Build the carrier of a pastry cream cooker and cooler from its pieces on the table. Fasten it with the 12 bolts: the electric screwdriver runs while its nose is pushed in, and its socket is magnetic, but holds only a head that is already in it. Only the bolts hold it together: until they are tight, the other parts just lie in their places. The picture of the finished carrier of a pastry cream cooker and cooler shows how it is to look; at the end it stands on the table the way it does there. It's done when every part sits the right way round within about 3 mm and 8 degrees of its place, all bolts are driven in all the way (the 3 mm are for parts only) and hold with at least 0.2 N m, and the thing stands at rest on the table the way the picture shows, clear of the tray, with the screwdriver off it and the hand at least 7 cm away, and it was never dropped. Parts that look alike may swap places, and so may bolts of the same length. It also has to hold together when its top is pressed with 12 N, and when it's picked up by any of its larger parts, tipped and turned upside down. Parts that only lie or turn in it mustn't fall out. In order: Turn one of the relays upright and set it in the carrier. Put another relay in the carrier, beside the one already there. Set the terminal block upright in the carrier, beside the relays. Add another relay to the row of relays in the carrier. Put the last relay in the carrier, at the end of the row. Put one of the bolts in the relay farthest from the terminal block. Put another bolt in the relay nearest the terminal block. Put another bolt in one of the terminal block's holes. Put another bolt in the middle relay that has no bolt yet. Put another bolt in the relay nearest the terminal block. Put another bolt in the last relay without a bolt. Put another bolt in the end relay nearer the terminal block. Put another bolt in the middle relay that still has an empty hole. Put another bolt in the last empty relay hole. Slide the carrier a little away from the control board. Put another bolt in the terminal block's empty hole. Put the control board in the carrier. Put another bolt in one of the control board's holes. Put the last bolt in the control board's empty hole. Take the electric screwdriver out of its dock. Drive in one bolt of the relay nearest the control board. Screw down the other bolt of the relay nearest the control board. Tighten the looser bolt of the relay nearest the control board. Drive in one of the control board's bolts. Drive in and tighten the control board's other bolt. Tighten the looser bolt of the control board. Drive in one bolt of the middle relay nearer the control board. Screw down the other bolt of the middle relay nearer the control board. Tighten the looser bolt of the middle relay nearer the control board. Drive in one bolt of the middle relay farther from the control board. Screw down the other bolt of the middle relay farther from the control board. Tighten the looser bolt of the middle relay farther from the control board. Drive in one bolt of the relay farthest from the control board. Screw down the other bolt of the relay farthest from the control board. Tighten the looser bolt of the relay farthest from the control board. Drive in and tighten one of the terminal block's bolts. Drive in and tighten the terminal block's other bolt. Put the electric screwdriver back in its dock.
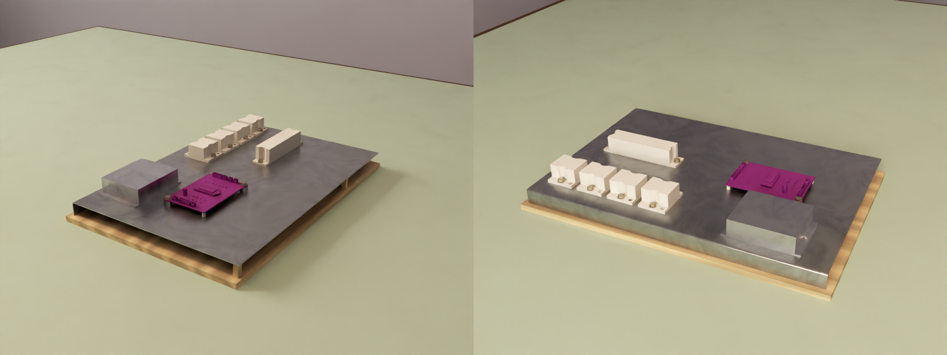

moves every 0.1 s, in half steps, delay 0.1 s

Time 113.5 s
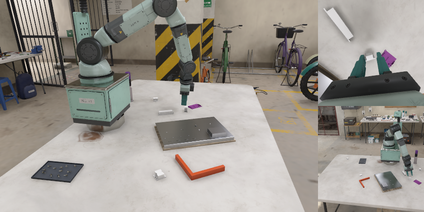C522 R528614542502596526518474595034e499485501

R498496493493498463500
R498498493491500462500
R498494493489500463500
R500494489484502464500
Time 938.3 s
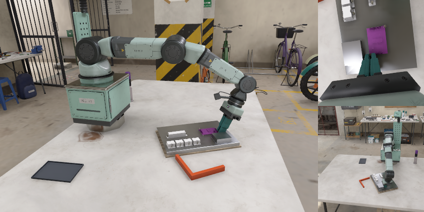C522 R560620466461592490477501597006e510531482

hold
hold
hold
hold
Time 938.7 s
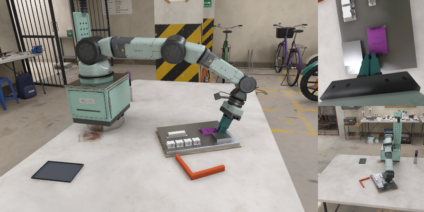C522 R560620466461592490477501597006e510531482

hold
hold
hold
hold
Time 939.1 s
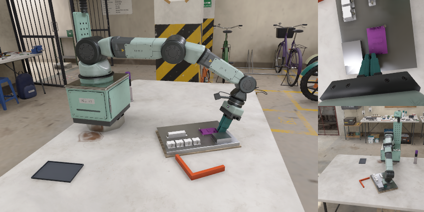C522 R560620466461592490477501597006e510531482

hold
hold
hold
hold
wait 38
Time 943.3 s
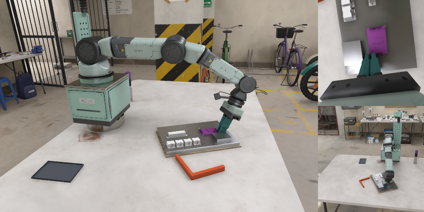C522 R560620466461592490477501597006e510531482

hold
R500502500501500498514
R500502500501500498506
hold
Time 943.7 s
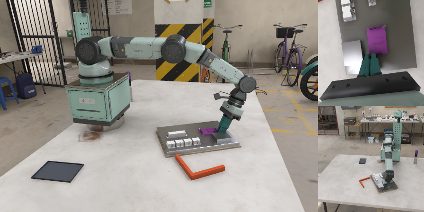C522 R560620466461592490477500597006e510531482

hold
hold
hold
hold
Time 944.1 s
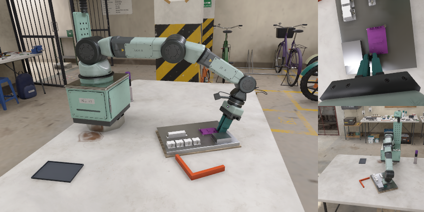C522 R560620466461592490477500597012e510531481

hold
hold
hold
hold
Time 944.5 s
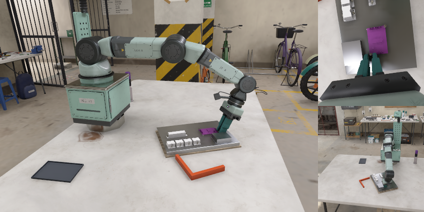C522 R560620466461592490477500597012e510531481

hold
hold
hold
hold
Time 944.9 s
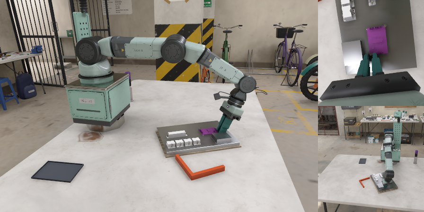C522 R560620466461592490477500597012e510531481

hold
hold
hold
hold
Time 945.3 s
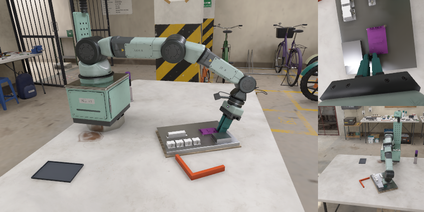C522 R560620466461592490477500597012e510531481

hold
hold
hold
hold
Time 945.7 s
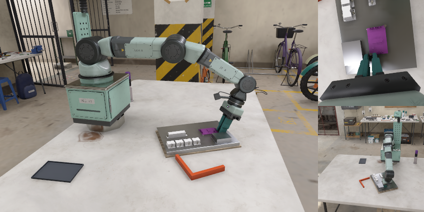C522 R560620466461592490477500597012e510531481

hold
hold
hold
hold
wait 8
